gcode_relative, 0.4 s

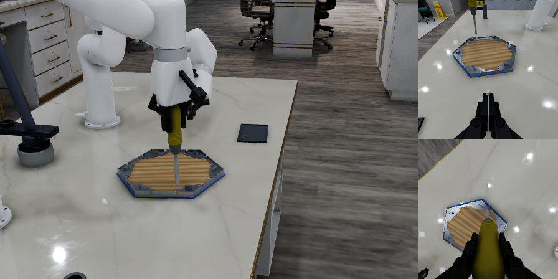R 475 -121 210, 0 -1 -100, -56 -83 0, 34. L 411 257 93, 0 -85 -52, -100 0 0, 2. Camera 814 -1153 620, -22 89 -39, 97 23 -2

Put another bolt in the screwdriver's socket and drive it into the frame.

T1 G91 G1 X-1.1 Y0.3 Z9.4 A0.2 B0.0 C46.2 S0.3
T2 G91 G1 X0.0 Y0.0 Z0.0 A0.0 B0.0 C0.0 S0.0
